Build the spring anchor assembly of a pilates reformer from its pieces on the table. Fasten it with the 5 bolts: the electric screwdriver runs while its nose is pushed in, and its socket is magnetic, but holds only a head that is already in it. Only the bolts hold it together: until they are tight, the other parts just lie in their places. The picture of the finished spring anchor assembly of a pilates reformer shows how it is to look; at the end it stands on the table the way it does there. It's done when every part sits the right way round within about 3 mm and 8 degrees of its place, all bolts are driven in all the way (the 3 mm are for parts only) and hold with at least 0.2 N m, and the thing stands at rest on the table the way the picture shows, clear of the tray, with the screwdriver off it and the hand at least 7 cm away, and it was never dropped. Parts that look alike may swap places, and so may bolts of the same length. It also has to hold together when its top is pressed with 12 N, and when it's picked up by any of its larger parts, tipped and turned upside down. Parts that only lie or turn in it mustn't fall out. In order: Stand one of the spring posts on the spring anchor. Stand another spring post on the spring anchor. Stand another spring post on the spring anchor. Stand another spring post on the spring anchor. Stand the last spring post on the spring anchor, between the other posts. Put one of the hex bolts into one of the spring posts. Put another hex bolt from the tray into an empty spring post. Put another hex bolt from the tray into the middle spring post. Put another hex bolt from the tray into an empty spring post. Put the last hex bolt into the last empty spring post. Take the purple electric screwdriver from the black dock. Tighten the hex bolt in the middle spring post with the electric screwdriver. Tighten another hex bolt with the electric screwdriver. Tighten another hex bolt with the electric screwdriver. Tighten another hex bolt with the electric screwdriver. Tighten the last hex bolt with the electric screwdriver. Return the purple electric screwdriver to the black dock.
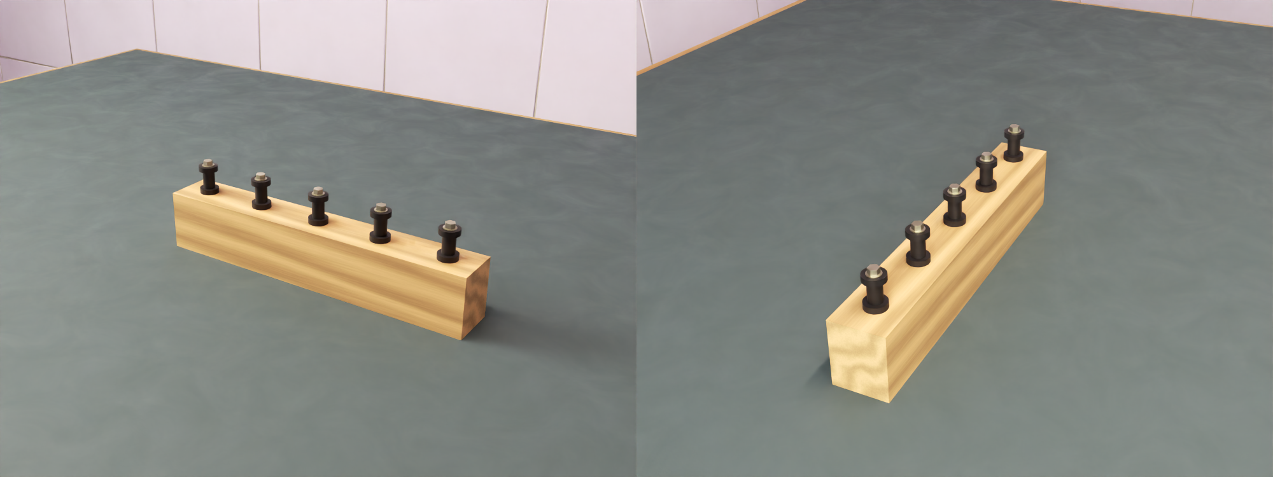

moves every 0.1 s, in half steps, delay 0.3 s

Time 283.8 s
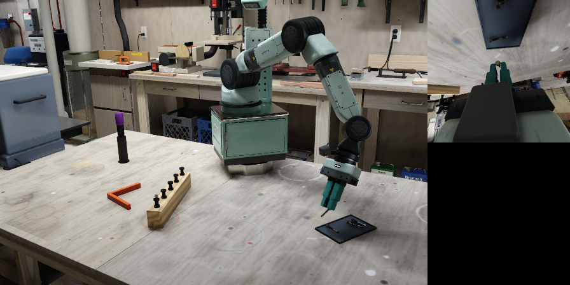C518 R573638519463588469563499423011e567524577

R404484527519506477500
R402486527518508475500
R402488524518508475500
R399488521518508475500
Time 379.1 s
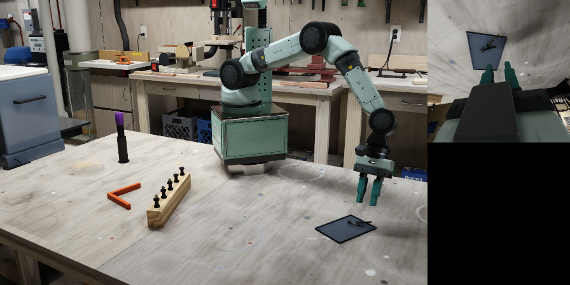C518 R603638521478593470580500440027e582528587

R489500502503464498500
R492500502504464500500
R491502501503466501500
R490500503500464500500
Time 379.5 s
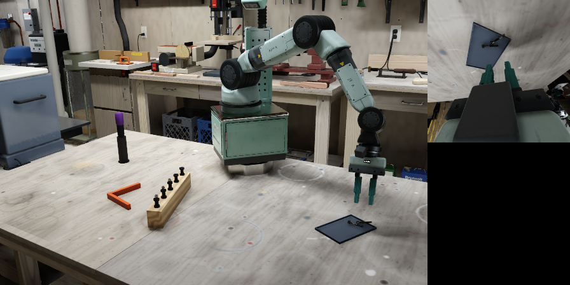C518 R602637521488594469593500464027e576523585

R490500503499464498500
R489500504500464500500
R491500505498464501500
R492502507497464499500
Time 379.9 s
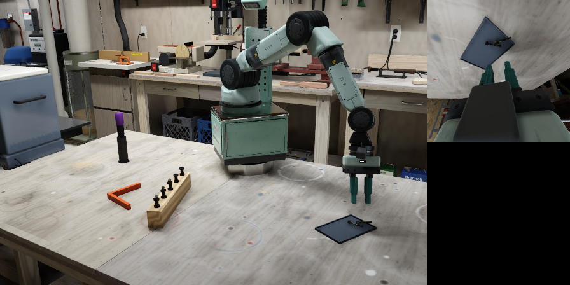C518 R600637522496595468599500487027e571519582

R491502508497464499500
R491502508495464499500
R492502507493464497500
R491502505493466497500
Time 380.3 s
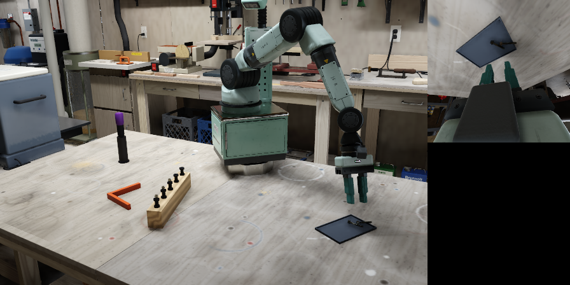C518 R598638523506594467598500518027e566517581

R490502506493466497500
R494502509492466495500
R492504507490466495500
R496506509489466493500e527504514
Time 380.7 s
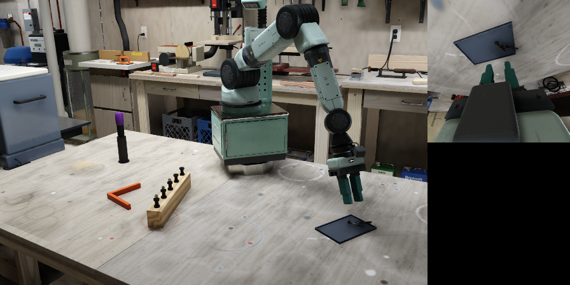C518 R596638525517592466590500544027e563514581

R497508511490468492500
R496510509489470490500
R498516508489472490500
R499524505492476491500
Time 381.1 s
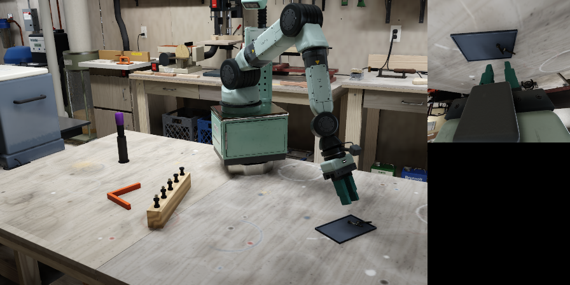C518 R595639527530589465576500565027e566514583

R498528501494484494500
R502530499498492497500
R504524500499498498500
R502512499
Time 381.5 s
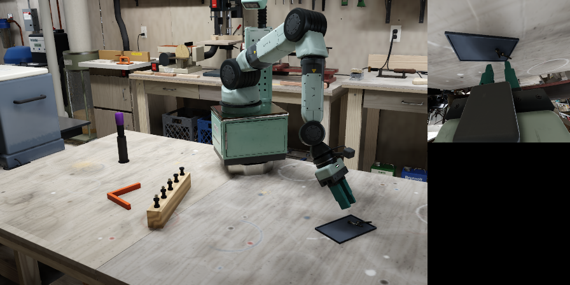C518 R594643528543584466561500579027e569518582

hold
hold
hold
hold
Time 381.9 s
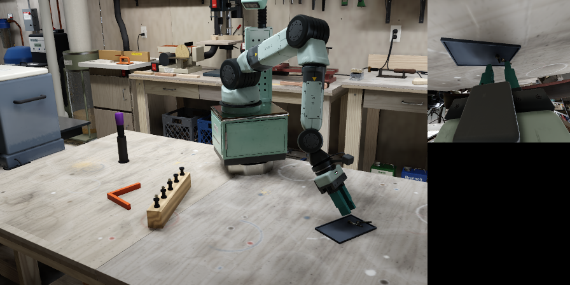C518 R595647528545583466560500580027e571523580

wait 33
R502500499500500500492
R509506495
R514512489
R514518492
R507522496
R503520498
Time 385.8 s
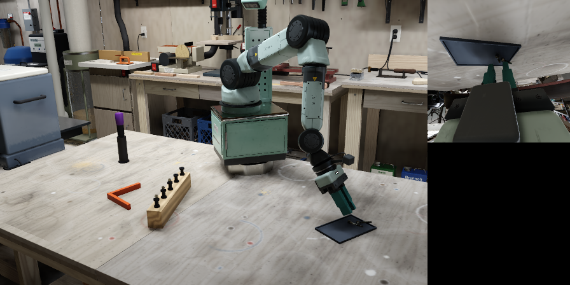C518 R595647528545583466560500580019e571524580

R502516499
R500512500
R500508500
hold
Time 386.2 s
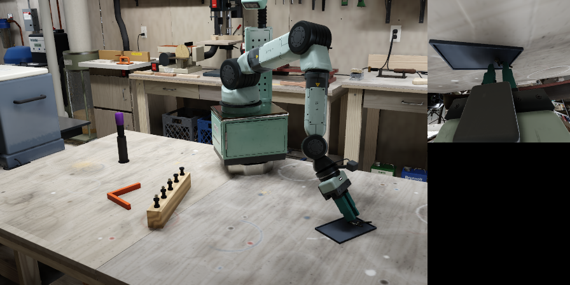C518 R597652526545583466560500580019e572528579

R500504500
hold
R497504499
R497502499500500500481
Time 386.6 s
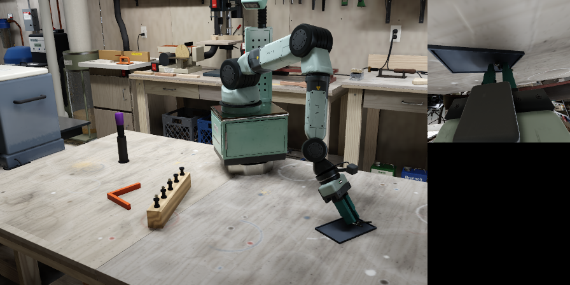C518 R598654526545583466560500580019e573530578

R500500500
hold
hold
hold
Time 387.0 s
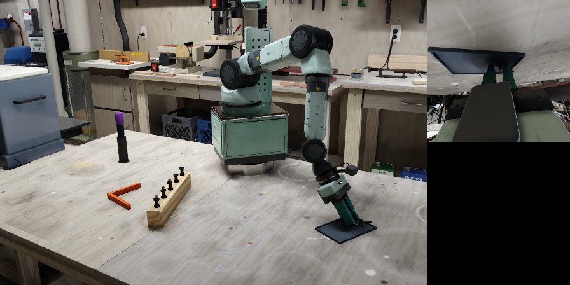C518 R597654526545583466560500580019e573530578

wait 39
R498490501
R493470504501502502500
R483456510504510502500
R466454518506520506500
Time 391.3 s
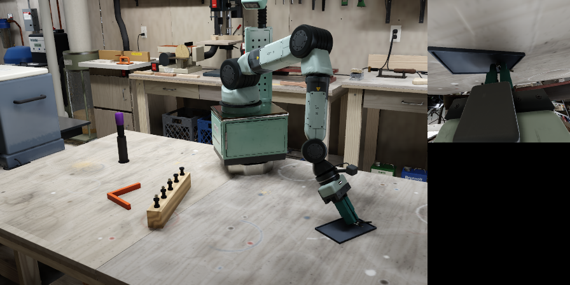C518 R597654526545583466560500580011e573530578

R453462526508526509500
R441472531512530512500
R435478532513532511500
R432482534513534511500
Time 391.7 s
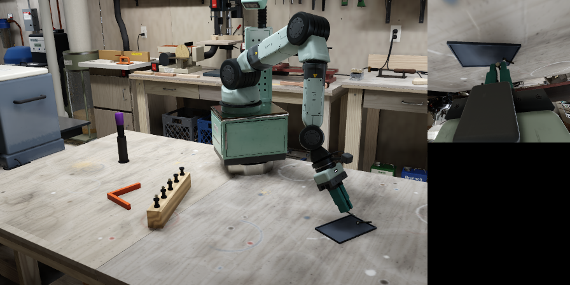C518 R592645529538585464568500573011e571521582

R432484534515534510500
R434486530515534510500
R437486531517532509500
R436488536517532509500
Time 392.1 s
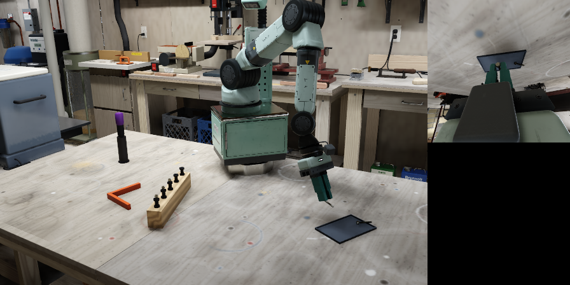C518 R577640536522591465584500554011e568512586

R437490535518532506500
R434490530518534506500
R433488529518534503500
R435488532518532503500
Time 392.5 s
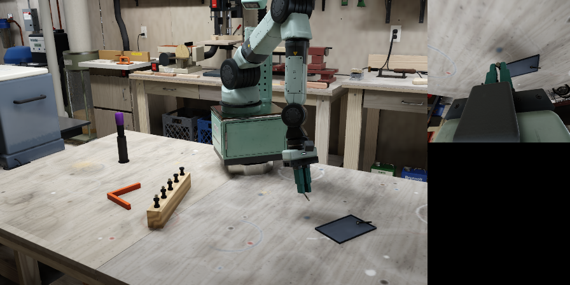C518 R563637544509596473595500532011e559504587

R436490534520532502500
R435490532519532500500
R435488532520532498500
R436490534520532498500
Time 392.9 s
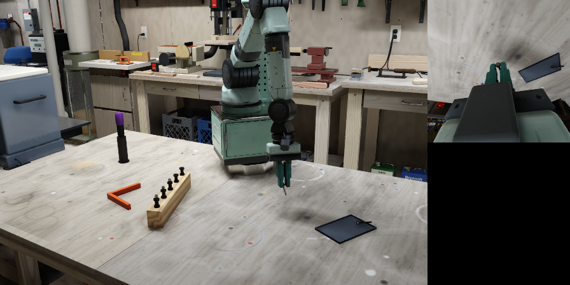C518 R549635550500599485600501507011e542500584

R436490534520532498500
R437490531520532495500e420498511
R439488530520532495500
R440490529519532493500
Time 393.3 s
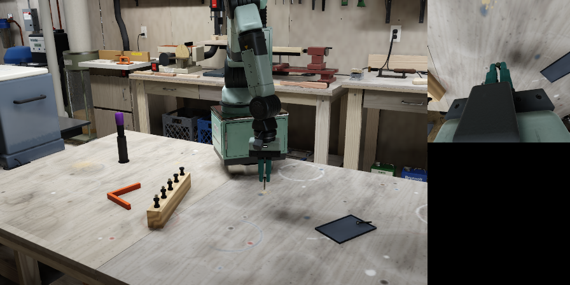C518 R534632557500600500598500482011e521498583

R441492531518530491500
R442494528518530491500
R441494526518532491500
R438494526519532489500
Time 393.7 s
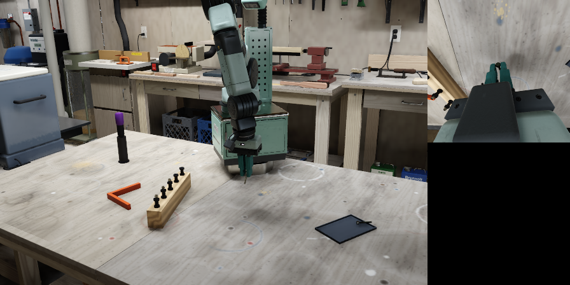C518 R521630564506599514591500459011e504497586

R438492526518530487500
R440492524515530486500
R444494524515530486500
R442496523516532484500
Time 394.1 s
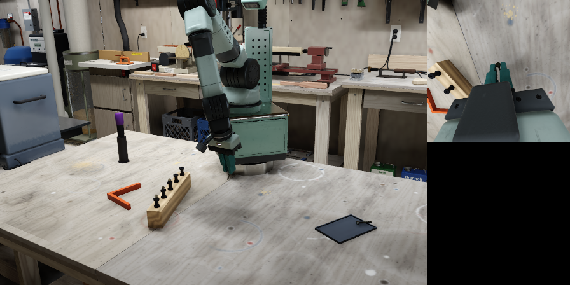C518 R507628570518595525579501438011e488500591

R441496522515532482500
R439494523513530483500
R436494522513530483500
R438494521512530481500
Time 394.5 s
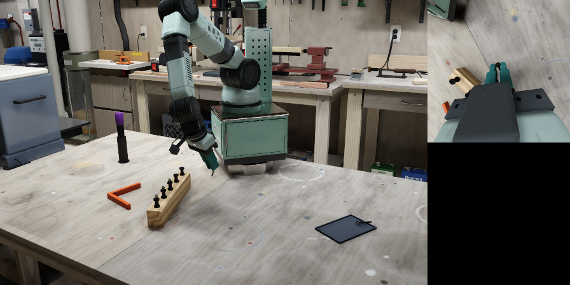C518 R495627575536589529562501422011e473504598

R440496520509528480500
R441498519508528479500
R445498517508528479500
R447498516506528480500
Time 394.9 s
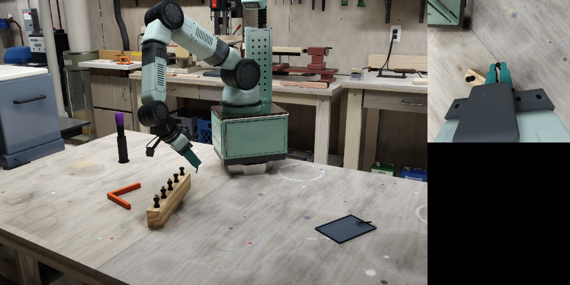C518 R481625579554580526542501409011e460510607

R454500513506524482500
R462502511502520485500
R471504506502514487500
R481510504502510492500
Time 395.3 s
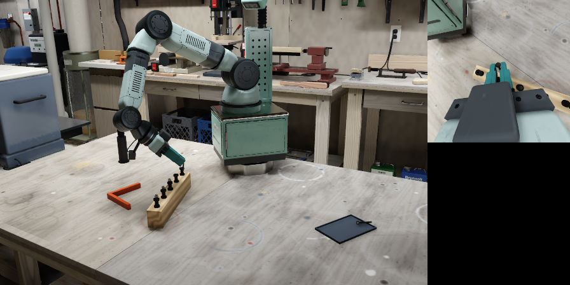C518 R469625583570569517523501403011e450518615

R492514502
R497508502
hold
hold
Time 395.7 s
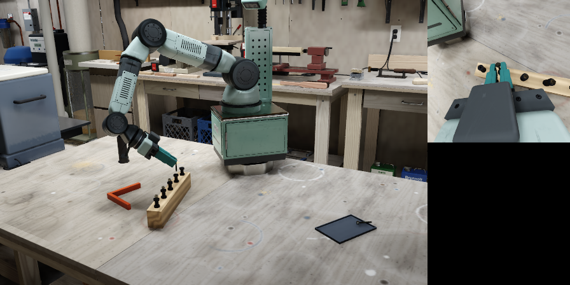C518 R463626584577563511513502401011e444524620

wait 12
R499502498
R499506498
hold
R500504500
